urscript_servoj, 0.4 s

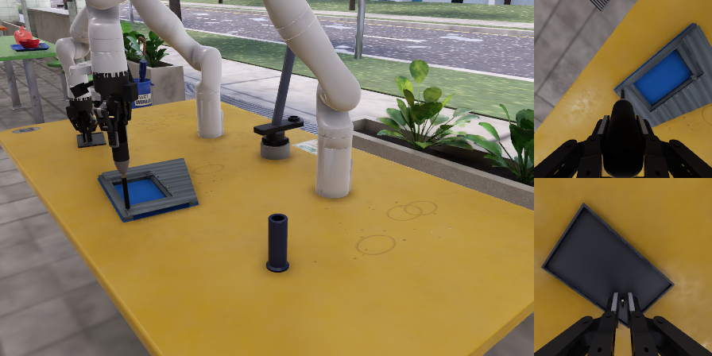R joints 8 50 49 108 -51 48 -86, 469 -509 30, 0 -1 -100, -44 90 0, 11. L joints 22 36 1 73 -1 71 27, 570 127 216, 1 -1 -100, -74 -67 0, 37. Camera 914 1144 536, -56 -73 -39, -79 61 0
servoj([0.1327, 0.8691, 0.8523, 1.8769, -0.8833, 0.8303, -1.4965]) # right
rq_move(223) # right
servoj([0.3831, 0.6308, 0.0185, 1.2696, -0.0176, 1.2322, 0.4797]) # left
rq_move(145) # left

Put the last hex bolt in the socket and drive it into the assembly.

servoj([0.1612, 0.8583, 0.8749, 1.8433, -0.8532, 0.8707, -1.5489]) # right
servoj([0.3835, 0.6298, 0.0186, 1.2682, -0.0172, 1.2342, 0.4796]) # left
rq_move(254) # left
